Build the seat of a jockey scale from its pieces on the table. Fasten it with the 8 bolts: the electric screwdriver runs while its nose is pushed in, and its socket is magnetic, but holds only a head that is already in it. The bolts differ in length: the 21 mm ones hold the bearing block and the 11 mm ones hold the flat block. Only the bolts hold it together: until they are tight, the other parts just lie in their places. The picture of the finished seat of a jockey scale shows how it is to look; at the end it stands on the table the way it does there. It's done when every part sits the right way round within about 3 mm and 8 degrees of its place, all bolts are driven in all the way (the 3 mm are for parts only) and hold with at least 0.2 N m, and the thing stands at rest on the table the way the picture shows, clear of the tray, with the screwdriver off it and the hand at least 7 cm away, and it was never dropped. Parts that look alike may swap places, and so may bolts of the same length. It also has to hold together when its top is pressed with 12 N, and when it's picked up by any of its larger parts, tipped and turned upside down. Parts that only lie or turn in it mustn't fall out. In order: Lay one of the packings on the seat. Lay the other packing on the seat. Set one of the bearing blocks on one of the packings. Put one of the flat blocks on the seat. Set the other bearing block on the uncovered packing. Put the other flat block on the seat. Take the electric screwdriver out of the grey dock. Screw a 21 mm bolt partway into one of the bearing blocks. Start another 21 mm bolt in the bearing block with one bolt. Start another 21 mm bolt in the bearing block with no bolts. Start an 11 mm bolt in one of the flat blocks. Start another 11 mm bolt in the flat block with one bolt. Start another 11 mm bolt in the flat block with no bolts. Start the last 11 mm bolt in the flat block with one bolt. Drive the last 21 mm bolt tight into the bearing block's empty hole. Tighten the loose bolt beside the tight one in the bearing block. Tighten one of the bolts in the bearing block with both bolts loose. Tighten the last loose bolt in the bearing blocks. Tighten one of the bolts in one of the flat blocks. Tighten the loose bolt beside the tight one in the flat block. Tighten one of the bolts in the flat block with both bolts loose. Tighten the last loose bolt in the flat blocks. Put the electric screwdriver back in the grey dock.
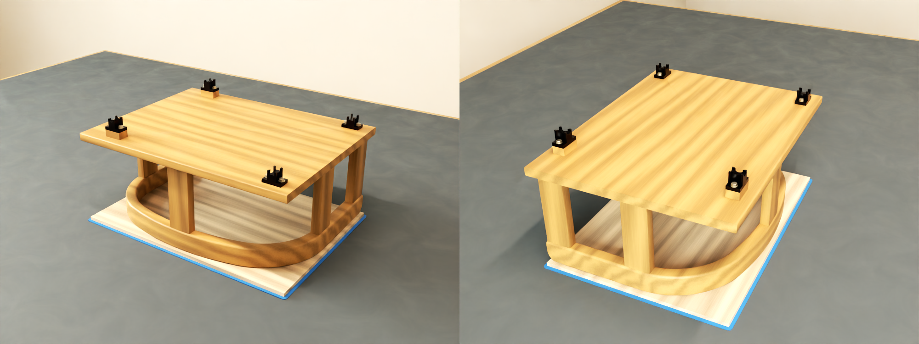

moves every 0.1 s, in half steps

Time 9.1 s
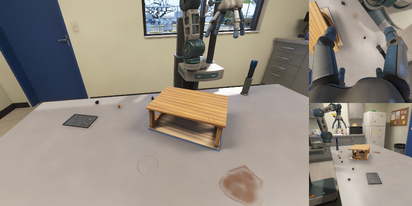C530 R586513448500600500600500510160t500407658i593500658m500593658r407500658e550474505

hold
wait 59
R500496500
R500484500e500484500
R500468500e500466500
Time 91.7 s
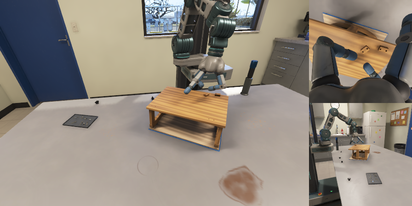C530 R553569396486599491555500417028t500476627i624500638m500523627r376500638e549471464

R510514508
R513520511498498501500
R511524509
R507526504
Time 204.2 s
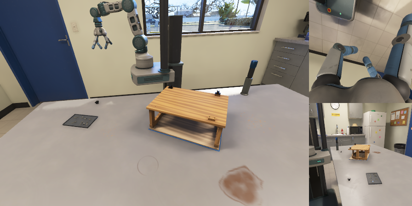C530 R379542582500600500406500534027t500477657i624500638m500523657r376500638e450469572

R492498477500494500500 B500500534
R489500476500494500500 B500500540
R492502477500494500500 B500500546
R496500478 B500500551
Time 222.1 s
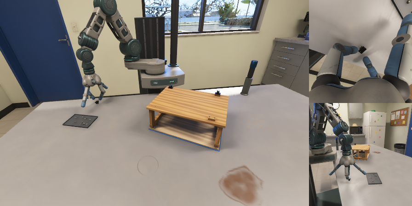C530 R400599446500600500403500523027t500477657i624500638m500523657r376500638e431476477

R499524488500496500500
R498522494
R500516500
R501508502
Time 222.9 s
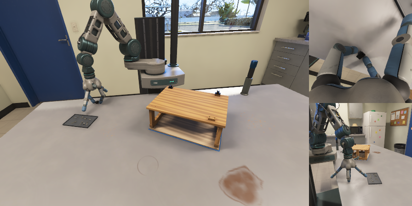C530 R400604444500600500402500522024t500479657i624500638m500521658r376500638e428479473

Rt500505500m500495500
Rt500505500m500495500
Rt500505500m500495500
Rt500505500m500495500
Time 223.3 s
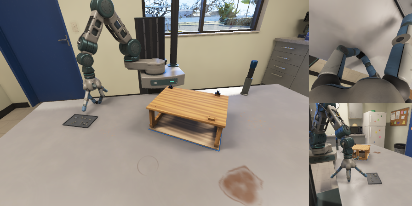C530 R400604444500600500402500522013t500485658i624500638m500516658r376500638e428479473

Rm500497500
Rt500503498i499500501m500495497r501500501
Ri497500503r503500503
Rt500505498i495500504m500493497r505500504
Ri495500504r505500504
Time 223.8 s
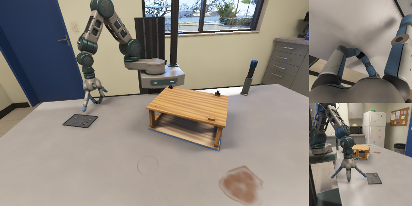C530 R400604444500600500402500522011t500485657i621500641m500515657r379500640e428479473

Ri496500503r504500503
Ri494500505r506500505
Ri494500505r507500505
Ri494500504
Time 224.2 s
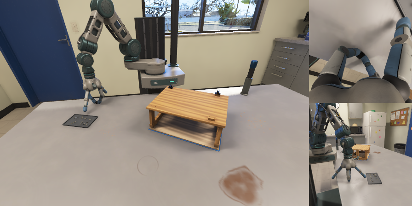C530 R400604444500600500402500522011t500486658i615500646m500516658r385500646e428479473

Ri499500501r502500501
Rr501500501
Ri499500500
R500498500t500504498i501500499
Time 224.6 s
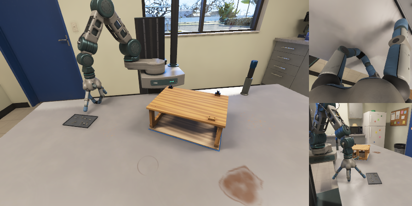C530 R400604444500600500402500522011t500486658i613500647m500516658r388500648e428479473

R500492500
R504476499500498500500i499500501
R513454494499496498500r499500499
R525434487496492495500
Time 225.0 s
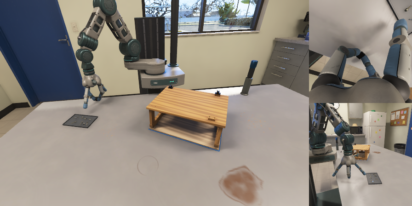C530 R402596443501600499402501519011t500486658i612500648m500516658r388500648e431476475

R538424479495486491500i500500499
R547420475495480489500i502500499r501500500
R552418469492478488500i501500499
R553418467492480488500i499500501
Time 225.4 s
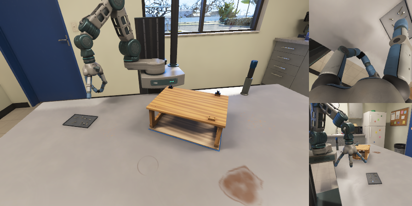C530 R412579437508600495401509505011t500486658i613500647m500516658r389500648e441470484

R551416467492480488500i499500500
R551418467492480488500i499500500e522492527
R556420468492478486500
R563436464489476484500i499500500
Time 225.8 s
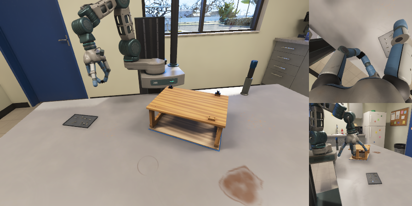C530 R424561430518598490402517489011t500486658i612500647m500516658r389500648e447468490

R573462455486472485500
R581486449483468484500
R585498448481468482500
R587502447480468481500
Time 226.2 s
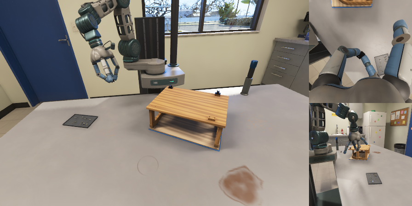C530 R441558419531594484409524465011t500486658i611500648m500516658r389500648e448467487

R592502448479468483500
R592502448477468484500
R590500449475468484500
R587500447473470485500
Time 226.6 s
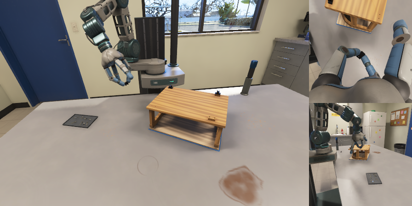C530 R461558408545586478424525441011t500486658i611500648m500516658r389500648e447468480

R589500447471472485500m500492496
R593502446472472487500
R593504446470472488500e498512453
R592506448470474488500
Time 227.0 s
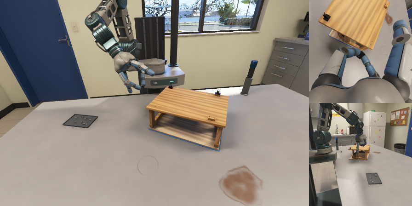C530 R481558396558577472440516422010t500486658i611500648m500515658r389500648e447469471

R589504453468476488500
R583516455470478489500m500493497
R572538460475482490500
R552550469479486493500
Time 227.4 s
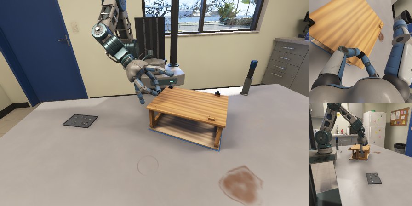C530 R497563387567566467454503411010t500486658i611500648m500515658r389500648e448473458

R528548482
R512538492495498497500
R504524499
R502514499
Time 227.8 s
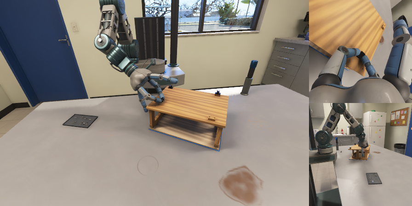C530 R500570385569564466456500410010t500486658i611500648m500515658r389500648e448477450

hold
Rt500502499m500496498
R500500500t500501500m500501500
Rt500498500m500502500
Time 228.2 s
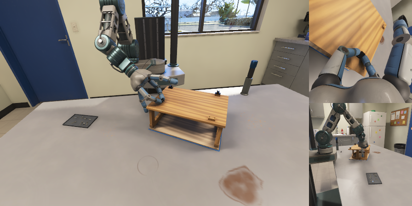C530 R500571385569564466456500410012t500486658i611500648m500517658r389500648e448477450

Rt500496500m500504500
Rt500490499i504500498m500508499r496500498
Ri507500495r492500495
Rt500494500i510500493m500504500r491500493
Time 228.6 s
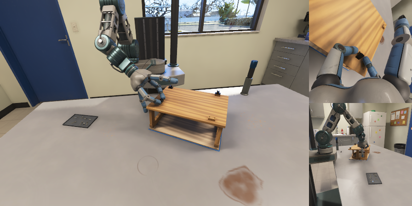C530 R500571385569564466456500410028t500477657i615500645m500524658r384500645e448477450

Rt500499500i508500493m500501500r492500493
Ri506500495
Ri504500497r496500497
hold
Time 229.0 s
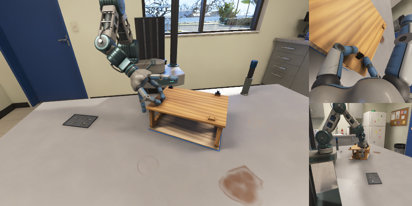C530 R500571385569564466456500410028t500476657i623500639m500524658r377500639e448477450

hold
Rr499500499
hold
R498498501
R498494501
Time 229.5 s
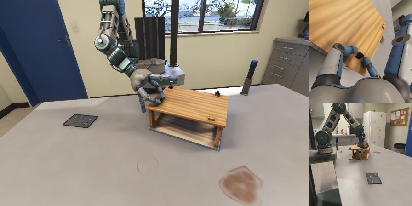C530 R500570385569564466456500410028t500476657i624500638m500524658r376500638e448477450

R494486502501500502500
R491478505
R491476505503500510500
R495480504510500522500
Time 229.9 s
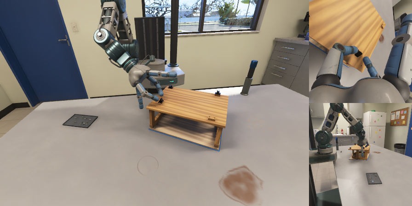C530 R498566386565568468456500410028t500476657i624500638m500524658r376500638e449475454

R501486502514500529500
R502490499516500535500
R502492499518500536500
R504492499518500536500
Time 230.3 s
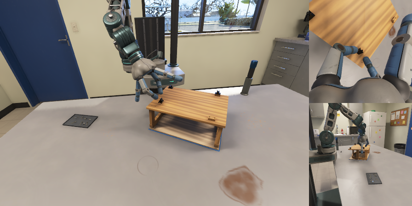C530 R498565386546586477456500410028t500477657i624500639m500524658r376500638e456470459

R505494496518500536500
R505494496516500537500
R506494498517500539500
R506494498519500538500
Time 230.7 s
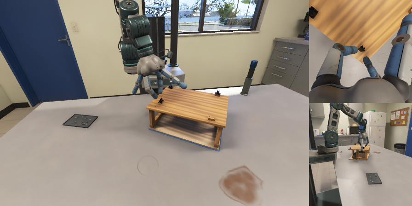C530 R498563386521597489456500410028t500477657i624500639m500524658r376500638e462469455

R505496496516500535500
R505500496515500531500
R504502501511500524500
R502506501506500515500
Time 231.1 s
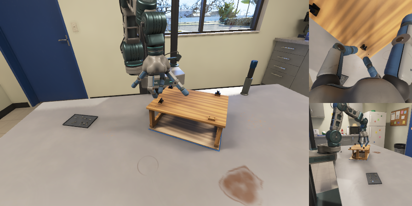C530 R498563386502600499455500410028t500477657i624500639m500524658r376500638e470470449

hold
R500504500
hold
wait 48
R502500499
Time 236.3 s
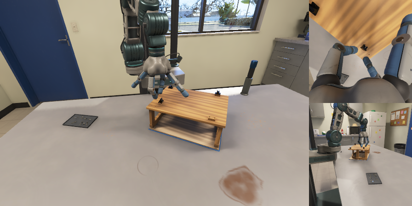C530 R498564386500600499456500410028t500477657i624500639m500524658r376500638e471470447

R503502497
R509506494
R518512489
R520518488500498500500e510512483
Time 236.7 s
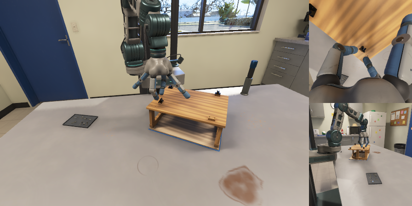C530 R500565385500600500456500410028t500477657i624500639m500524658r376500638e473471445

R512520492
R503520497
R502518499
R500514500
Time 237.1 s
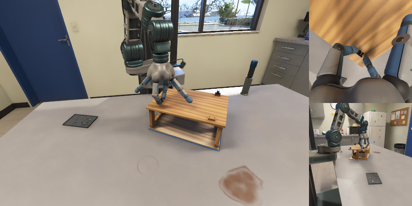C530 R502570384500600500456500410028t500477657i624500639m500524658r376500638e474473443

R500506500
R500504500
hold
hold
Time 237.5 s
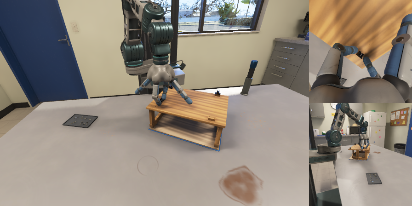C530 R502571384500600499456500410028t500477657i624500639m500524658r376500638e474473442

Rt500505500m500494500
hold
Rt500505500m500494500
Rt500505500m500494500
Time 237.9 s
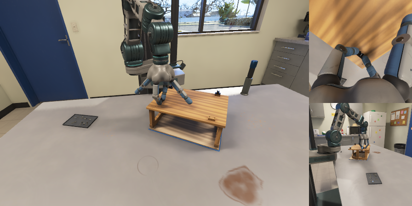C530 R502571384500600499456499410017t500482657i624500639m500518658r376500638e474473442

Rt500505500m500494500
Rt500505500m500494500
Rt500501500m500498499
Rt500503498i499500501m500494497r502500501
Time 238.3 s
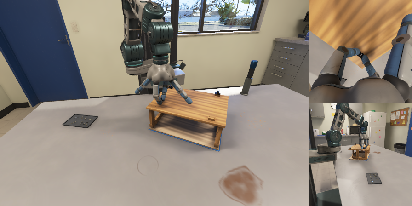C530 R502571384500600499456499410012t500484658i624500639m500515659r376500638e474473442

Ri497500503m500494496r504500503
Rt500505498i495500504m500493497r505500504
Ri495500504r506500505
Ri496500503
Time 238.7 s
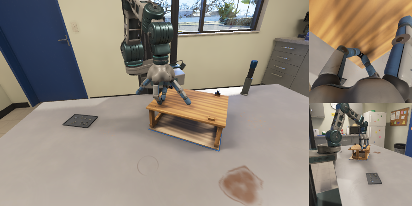C530 R502571384500600499456500410011t500485658i619500643m500515658r382500643e474473442

Ri494500504r505500504
R500500500i494500505r505500504
Rr505500504
R500496500
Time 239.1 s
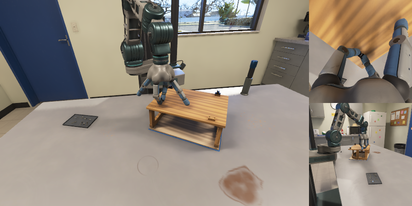C530 R502571384500600500456500410008t500486657i613500647m500514658r387500647e474473442

R500490500i500500499
R500480500499500496500i503500497
R500468500495500491500i503500498
R496472501491500482500i498500501
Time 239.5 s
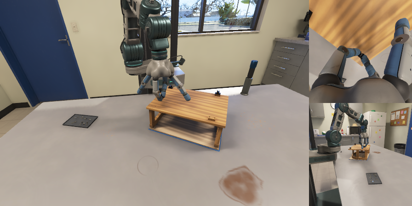C530 R502566384505600497457499410008t500486657i615500645m500514658r388500648e472472445

R494488502486500471500
R493498504484500463500i498500501
R493500506483500459500i499500501
R493500506483500459500
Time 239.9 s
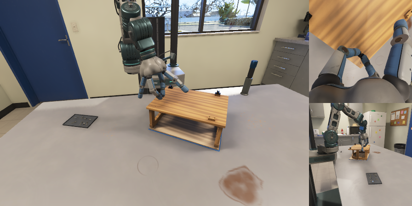C530 R501565384530594485456499410008t500486657i612500647m500514658r389500648e463470453

R495502504483500459500
R495504504483500459500
R493504504481500460500
R493504506481500460500
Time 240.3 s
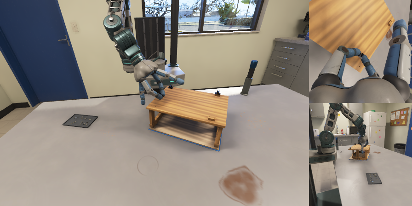C530 R501565385556578472456499410008t500486657i612500648m500514658r389500648e456471457

R495508504483500461500i500500499
R495516504488500470500
R496524501493500483500
R497522503496500493500
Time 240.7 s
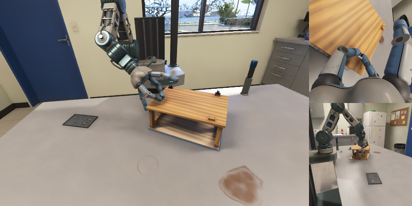C530 R500569385568565467456500410008t500486657i611500647m500514658r389500648e449475452

R495516504i500500501
R493510504
R493506504
R492504502
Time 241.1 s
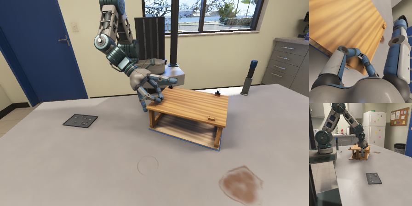C530 R499570386569564466456500410008t500486657i612500648m500513658r389500648e448477451

R494504502i501500499
Rt500501499i501500499m500498499
Rt500499500i501500500m500501500
Rt500497500m500503500
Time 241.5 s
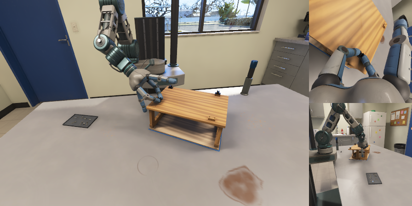C530 R498571386569565466456500410010t500485657i613500648m500514658r389500648e448477451

Rt500495500m500505500
Rt500491500i503500498m500510500r496500497
Rt500493500i506500495m500508500r492500494
Ri509500493r490500492
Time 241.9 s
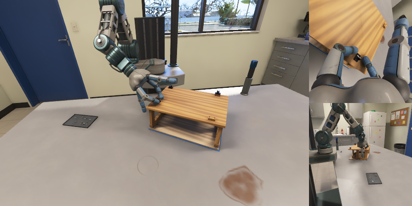C530 R498571386569565466456500410026t500477657i616500645m500522658r384500645e448477451

Ri508500493r491500493
Rr494500495
Ri504500496
Rr498500498
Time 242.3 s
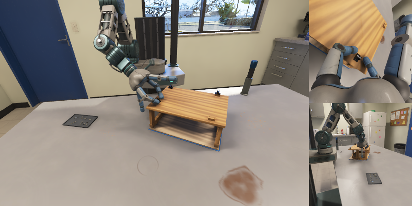C530 R498571386569565466456500410028t500477657i623500639m500523658r377500639e448477451

hold
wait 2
R498498501
R497492503
R491484505
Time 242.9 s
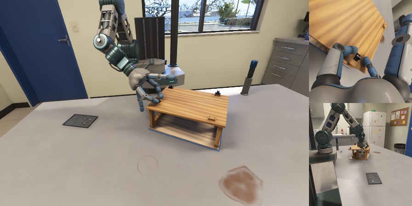C530 R498570386569565467456500410028t500477657i624500638m500523658r376500638e447477451

R488476503501500504500
R490476503508500512500
R496482501513500524500
R502486499515500531500
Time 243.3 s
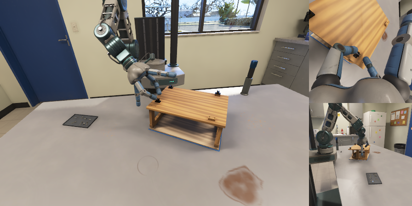C530 R496566387560574471456500410028t500477657i624500638m500523658r376500638e450473457

R504490499516500535500
R504492499518500536500
R504492499518500536500
R504492499516500537500
